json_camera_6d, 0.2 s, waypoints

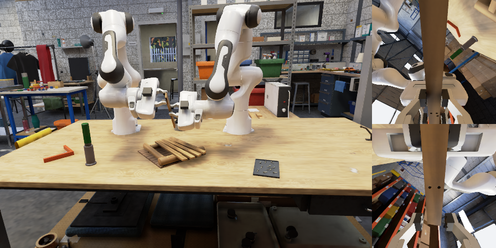R -95 -115 1017, 99 0 -12, 6 -87 49, 34. L -65 -65 1102, -99 0 11, -5 87 -49, 21. Camera 436, -4 -96 -26
{"right": {"position": [-0.095, -0.115, 1.017], "rotation": [0.101, 0.494, 0.863, 0.056, -0.869, 0.491], "gripper": 0.034}, "left": {"position": [-0.065, -0.065, 1.102], "rotation": [0.097, 0.495, 0.863, -0.053, 0.869, -0.492], "gripper": 0.021}}

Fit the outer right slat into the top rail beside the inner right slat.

{"right": {"position": [-0.094, -0.115, 1.016], "rotation": [0.101, 0.493, 0.864, 0.058, -0.870, 0.490], "gripper": 0.034}, "left": {"position": [-0.065, -0.065, 1.102], "rotation": [0.097, 0.495, 0.863, -0.053, 0.869, -0.492], "gripper": 0.000}}
